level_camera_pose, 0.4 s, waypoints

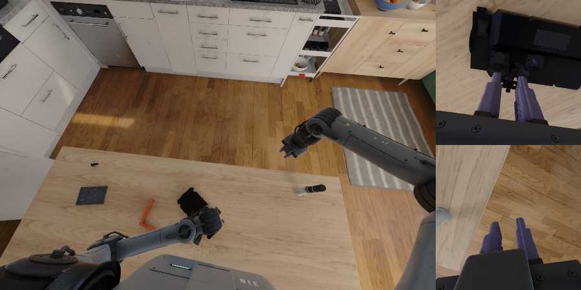R 336 687 238, 0 100 0, -50 0 87, 24. L -29 767 -53, -1 100 1, -71 -1 70, 23. Base. Head 10 68. Camera 864, 0 93 38, 100 0 0
R584672309500600500450500587024 L493692237499600501429499570023 B500500500 E500500

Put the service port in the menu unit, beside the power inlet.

L497693235499600501428499570000 E501500
